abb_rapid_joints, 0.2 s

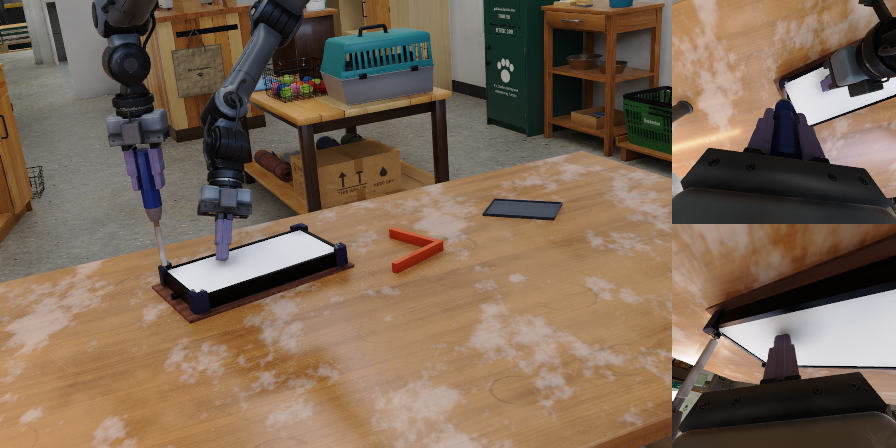R joints 39 35 -88 88 -27 -17 14, 395 -46 51, 16 51 -84, -95 -13 -27, 0. L joints 84 -4 -115 65 -66 5 -119, 502 -33 210, 0 1 -100, -98 17 0, 30. Torso joints 573. Base. Camera 303 1313 583, -9 -93 -35, -99 13 -10
T_ROB_R: MoveAbsJ [38.9,35.2,-87.6,87.9,-27.2,-16.9,14.1], vmax, fine, tool0;
T_ROB_R: g_MoveTo 0.0;
T_ROB_L: MoveAbsJ [84.4,-4.2,-114.7,64.6,-65.8,5.1,-119.0], vmax, fine, tool0;
T_ROB_L: g_MoveTo 29.7;
Set_torso [572.7];
Set_base [0.0,0.0,0.0];

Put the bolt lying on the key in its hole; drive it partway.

T_ROB_R: MoveAbsJ [38.8,35.1,-87.6,87.8,-27.2,-16.9,14.0], vmax, fine, tool0;
T_ROB_R: g_MoveTo 0.1;
T_ROB_L: g_MoveTo 0.0;
